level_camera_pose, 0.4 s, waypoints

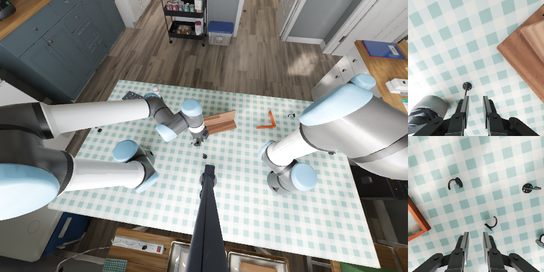R 656 694 442, 0 100 1, 91 1 -41, 23. L -18 708 298, 11 99 -10, 48 3 88, 22. Camera 842, 0 91 42, 100 0 0
R664673361500600501591501459023 L495677324511599490548503588022

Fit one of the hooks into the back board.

R664674360498600501592502462023 L500690313513598489565500576022
